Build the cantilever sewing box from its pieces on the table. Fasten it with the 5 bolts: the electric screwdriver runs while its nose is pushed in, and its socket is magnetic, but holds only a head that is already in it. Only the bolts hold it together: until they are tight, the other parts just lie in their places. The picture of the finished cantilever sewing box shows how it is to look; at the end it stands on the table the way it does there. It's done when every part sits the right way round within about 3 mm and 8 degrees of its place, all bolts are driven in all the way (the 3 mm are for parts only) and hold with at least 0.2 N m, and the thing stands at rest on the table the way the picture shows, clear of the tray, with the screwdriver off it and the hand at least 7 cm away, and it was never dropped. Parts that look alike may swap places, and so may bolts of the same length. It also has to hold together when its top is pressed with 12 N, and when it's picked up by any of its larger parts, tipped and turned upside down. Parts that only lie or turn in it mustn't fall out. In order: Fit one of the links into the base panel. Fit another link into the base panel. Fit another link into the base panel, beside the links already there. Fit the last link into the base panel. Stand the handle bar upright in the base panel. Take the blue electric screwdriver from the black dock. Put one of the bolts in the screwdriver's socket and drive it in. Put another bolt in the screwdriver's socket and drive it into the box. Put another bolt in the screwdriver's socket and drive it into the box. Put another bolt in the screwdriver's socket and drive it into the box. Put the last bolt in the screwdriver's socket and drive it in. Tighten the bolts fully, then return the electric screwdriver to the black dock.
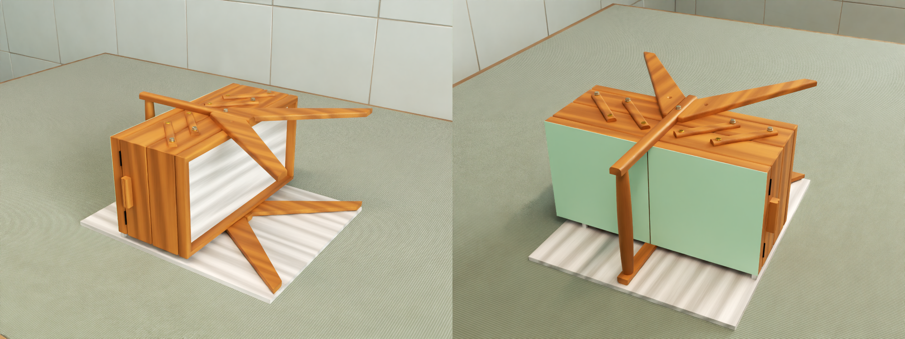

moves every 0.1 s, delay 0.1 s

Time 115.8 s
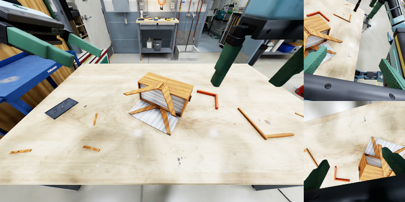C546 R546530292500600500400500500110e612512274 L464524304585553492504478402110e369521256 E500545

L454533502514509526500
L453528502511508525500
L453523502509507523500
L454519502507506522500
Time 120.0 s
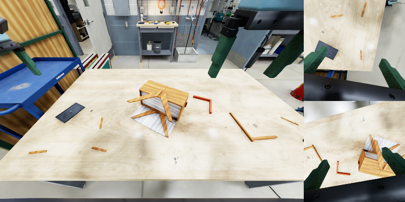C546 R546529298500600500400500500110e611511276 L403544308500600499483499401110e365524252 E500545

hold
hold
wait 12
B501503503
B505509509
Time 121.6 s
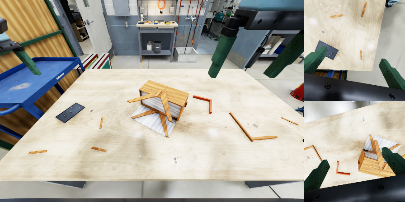C546 R546529298500600500400500500110e611511276 L403544308500600499483499401110e365524252 E500545

B508516517
B511522524
B514527530
B516531534
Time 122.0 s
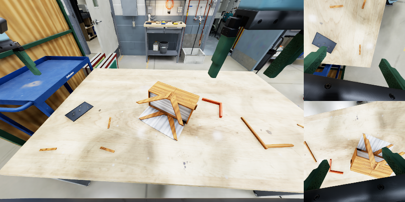C546 R546529298500600500400500500110e613511274 L403544308500600499483499401110e367524253 E500545

B517534536
B517534536
B516532535
B514529532
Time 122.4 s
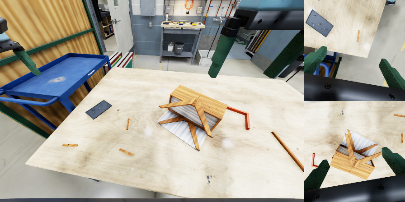C546 R546529297500600500400500500110e614511274 L403544308500600499483499401110e367524253 E500545

B512525527
R501500499 B510519521
B507513514
B503506507
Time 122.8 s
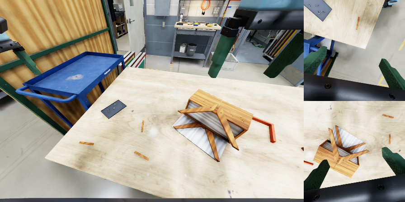C546 R546529297500600500400500500110e613511275 L403544308500600499483499401110e366524252 E500545

hold
hold
hold
hold
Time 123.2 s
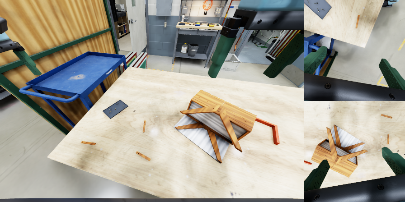C546 R546529298500600500400500500110e610511277 L403544308500600499483499401110e364524252 E500545

hold
hold
hold
hold
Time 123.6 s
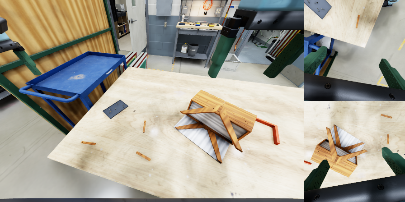C546 R546529297500600500400500500110e611511277 L403544308500600499483499401110e365524252 E500545

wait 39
E498499
E481498
E452495
E422493
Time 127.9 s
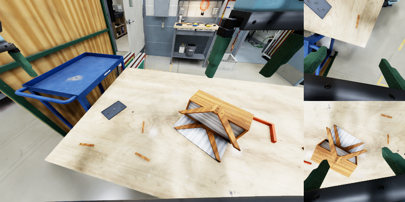C545 R543529299500600500400500496110e609511281 L400544304500600499487499401110e364524246 E498545

E404491
E407492
E430494
hold
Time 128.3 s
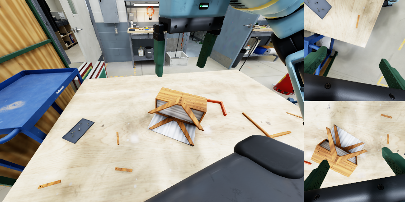C543 R514530310500600500409500459110e581512318 L379545261500600499526499403110e367525193 E476543

hold
hold
hold
hold
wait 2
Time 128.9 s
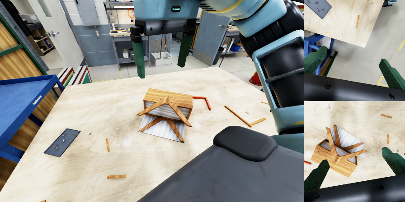C543 R506530311500600500413500450110e573512325 L377545249501600499535499406110e371525181 E470542

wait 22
L501505500500500500460
L503513500500500500460
L507524501500500500460
L511534502500500500460
